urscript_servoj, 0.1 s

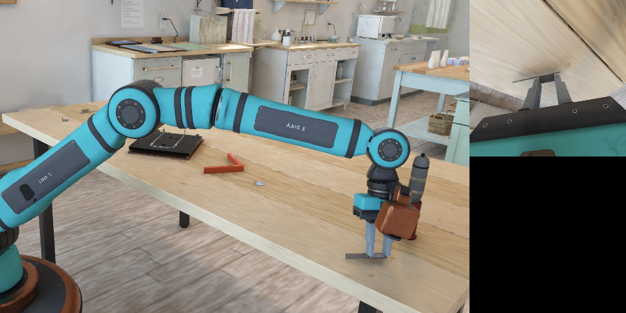R joints 59 44 53 -11 79 73, 550 -886 790, -13 -15 -98, 77 -64 0, 27. Base. Camera -365 -1248 1297, 72 62 -32, 67 -74 7
servoj([1.0259, 0.7638, 0.9310, -0.1915, 1.3780, 1.2733])
rq_move(192)
set_base([0.000, 0.000, 0.0000])

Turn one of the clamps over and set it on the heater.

servoj([0.9683, 0.6959, 1.0898, -0.4826, 1.1884, 1.3233])
rq_move(255)
set_base([0.000, 0.000, 0.0002])
